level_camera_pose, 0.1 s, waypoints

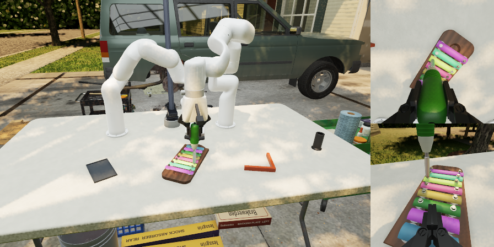R 41 555 988, -11 33 -94, -99 0 12, 0. L 37 413 849, 2 100 -1, -98 2 -17, 35. Camera 1360, 0 41 91, 100 0 0
R510639497489533406401500512000 L509603462502600499402502483035

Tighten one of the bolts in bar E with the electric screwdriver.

R510640497489534407401499511000 L509605463501600498401501483000
